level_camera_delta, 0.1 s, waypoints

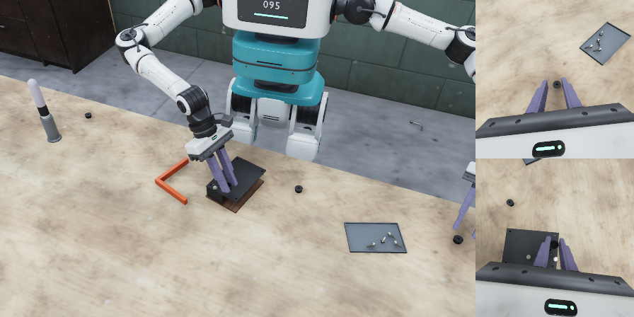R -30 828 776, 34 90 -26, -62 1 -78, 22. L 589 870 653, -35 82 -45, -79 0 61, 36. Base. Camera 918, 0 68 73, 100 1 0

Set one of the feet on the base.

R522511484500500501478 L500499500500502501500 B500500500
